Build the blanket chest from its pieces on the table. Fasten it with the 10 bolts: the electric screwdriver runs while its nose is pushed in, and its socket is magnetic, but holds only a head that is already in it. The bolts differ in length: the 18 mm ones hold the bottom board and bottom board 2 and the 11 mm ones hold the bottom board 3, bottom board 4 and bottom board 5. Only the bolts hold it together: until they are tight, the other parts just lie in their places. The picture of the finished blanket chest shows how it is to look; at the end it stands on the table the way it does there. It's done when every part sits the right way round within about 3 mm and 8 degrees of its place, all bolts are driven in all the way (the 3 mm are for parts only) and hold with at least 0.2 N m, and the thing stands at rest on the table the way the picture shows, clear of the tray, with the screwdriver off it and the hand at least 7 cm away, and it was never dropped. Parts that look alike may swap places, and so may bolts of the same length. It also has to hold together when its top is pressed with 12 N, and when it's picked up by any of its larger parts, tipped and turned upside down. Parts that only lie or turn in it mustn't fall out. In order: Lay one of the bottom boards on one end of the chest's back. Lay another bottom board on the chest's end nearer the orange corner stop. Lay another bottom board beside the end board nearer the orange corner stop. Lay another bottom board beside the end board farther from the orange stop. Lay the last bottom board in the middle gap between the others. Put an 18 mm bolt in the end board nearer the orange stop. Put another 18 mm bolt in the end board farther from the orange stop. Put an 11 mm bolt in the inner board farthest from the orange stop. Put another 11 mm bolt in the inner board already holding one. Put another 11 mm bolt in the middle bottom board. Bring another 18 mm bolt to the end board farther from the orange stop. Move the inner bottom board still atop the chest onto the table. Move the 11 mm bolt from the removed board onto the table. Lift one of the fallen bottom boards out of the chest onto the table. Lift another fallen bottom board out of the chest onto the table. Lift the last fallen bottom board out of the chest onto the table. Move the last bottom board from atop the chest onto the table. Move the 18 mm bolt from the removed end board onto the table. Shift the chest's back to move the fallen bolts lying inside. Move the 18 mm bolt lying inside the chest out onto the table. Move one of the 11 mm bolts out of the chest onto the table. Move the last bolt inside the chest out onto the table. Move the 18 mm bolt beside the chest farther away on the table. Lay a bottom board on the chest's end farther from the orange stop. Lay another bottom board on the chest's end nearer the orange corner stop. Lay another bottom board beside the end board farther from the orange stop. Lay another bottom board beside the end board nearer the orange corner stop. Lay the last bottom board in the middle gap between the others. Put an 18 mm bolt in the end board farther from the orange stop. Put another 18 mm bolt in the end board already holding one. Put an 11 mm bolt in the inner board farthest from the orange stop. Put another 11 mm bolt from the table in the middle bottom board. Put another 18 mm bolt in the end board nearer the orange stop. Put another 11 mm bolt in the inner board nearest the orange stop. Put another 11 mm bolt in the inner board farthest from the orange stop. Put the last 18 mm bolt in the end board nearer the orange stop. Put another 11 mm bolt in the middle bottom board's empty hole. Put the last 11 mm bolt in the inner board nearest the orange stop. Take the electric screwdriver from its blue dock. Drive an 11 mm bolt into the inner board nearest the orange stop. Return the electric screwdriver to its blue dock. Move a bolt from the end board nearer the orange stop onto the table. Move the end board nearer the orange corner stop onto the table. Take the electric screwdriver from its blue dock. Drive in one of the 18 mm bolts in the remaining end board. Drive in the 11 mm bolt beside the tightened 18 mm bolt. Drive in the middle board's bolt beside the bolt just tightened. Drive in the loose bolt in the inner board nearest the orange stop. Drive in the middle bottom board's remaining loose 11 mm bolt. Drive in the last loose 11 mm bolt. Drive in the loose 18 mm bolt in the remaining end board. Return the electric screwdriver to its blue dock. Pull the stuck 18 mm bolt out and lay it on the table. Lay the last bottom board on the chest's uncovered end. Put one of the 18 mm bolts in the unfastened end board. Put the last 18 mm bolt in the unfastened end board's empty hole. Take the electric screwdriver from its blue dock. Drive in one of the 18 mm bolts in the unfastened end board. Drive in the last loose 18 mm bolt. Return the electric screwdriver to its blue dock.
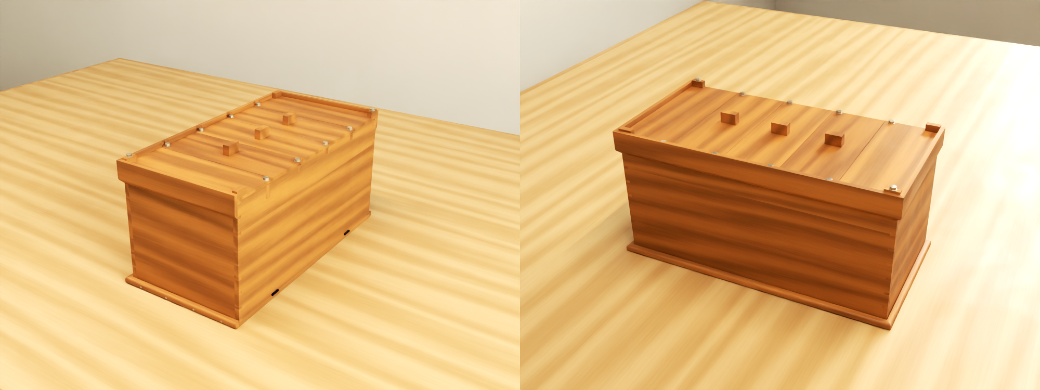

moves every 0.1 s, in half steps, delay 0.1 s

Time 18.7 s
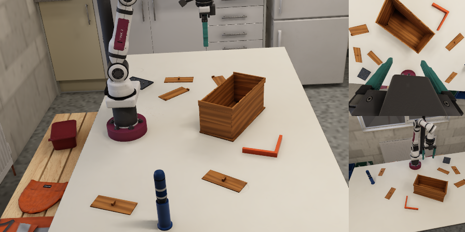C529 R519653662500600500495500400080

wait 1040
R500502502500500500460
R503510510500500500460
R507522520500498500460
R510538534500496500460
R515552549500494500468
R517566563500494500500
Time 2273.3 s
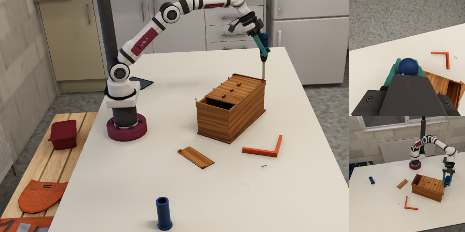C529 R583676677546587480461499408034

hold
hold
hold
hold
hold
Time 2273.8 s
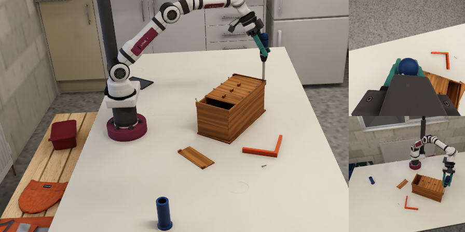C529 R583676677546587480461499408033

hold
hold
hold
hold
hold
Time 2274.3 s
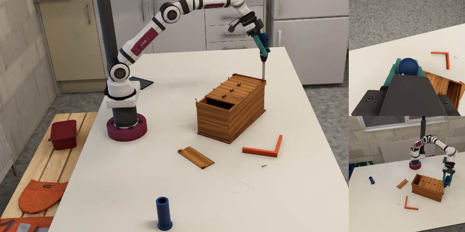C529 R583676677546587480461499408033

hold
hold
hold
hold
hold
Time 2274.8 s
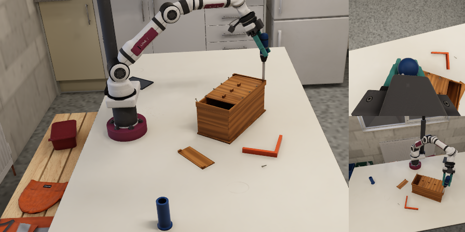C529 R583677677546587480461499408033

hold
hold
hold
hold
hold
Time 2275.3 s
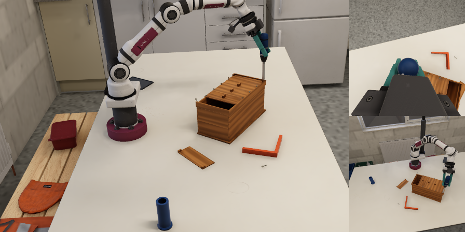C529 R583677677546587480461499408033

R500506500
hold
R500508500
hold
hold
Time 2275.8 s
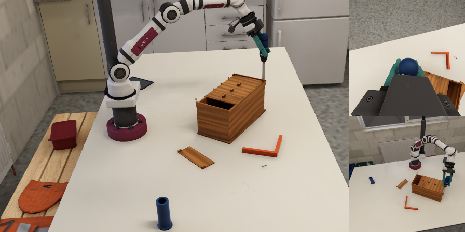C529 R583677677546587480461499408033

hold
R502508502
R502508500
hold
R500508500
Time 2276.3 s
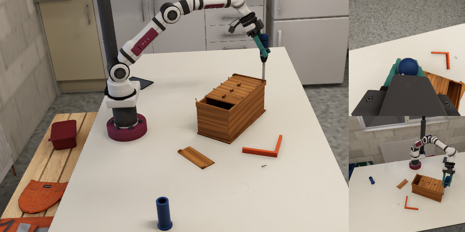C529 R583677677546587480461499408033

hold
hold
hold
R500508500
R500510500
